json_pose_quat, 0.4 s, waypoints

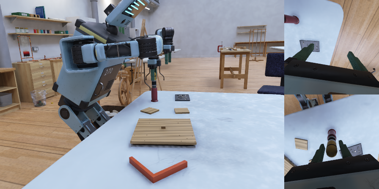R 355 94 154, -1 -1 -100, 1 100 -1, 46. L 401 343 232, 0 1 -100, 1 100 1, 110. Base. Camera 695 -1212 385, -30 92 -24, 95 30 -4
{"right": {"position": [0.355, 0.094, 0.154], "rotation": [0.003, -0.005, -1.000, 0.004], "gripper": 0.046}, "left": {"position": [0.401, 0.343, 0.232], "rotation": [0.001, -0.003, -1.000, -0.003], "gripper": 0.110}, "base": [0.000, 0.000, 0.000]}

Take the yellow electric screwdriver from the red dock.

{"right": {"position": [0.356, 0.094, 0.124], "rotation": [0.002, -0.005, -1.000, 0.003]}}
